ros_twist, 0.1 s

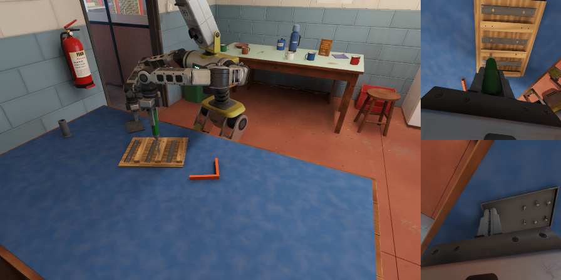R 372 -326 15, 0 0 -100, 35 94 0, 2. L 491 102 216, 0 0 -100, -83 -56 0, 28. Base. Camera 977 959 734, -59 -60 -55, -71 70 -1

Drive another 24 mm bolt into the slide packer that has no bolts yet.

right_twist: {linear: {x: 0.000, y: 0.000, z: 0.000}, angular: {x: 0.00, y: 0.00, z: 0.00}}
right_gripper: {position: 0.000}
left_twist: {linear: {x: 0.000, y: 0.000, z: 0.000}, angular: {x: 0.00, y: 0.00, z: 0.00}}
left_gripper: {position: 0.000}
cmd_vel: {linear: {x: 0.000, y: 0.000}, angular: {z: 0.00}}
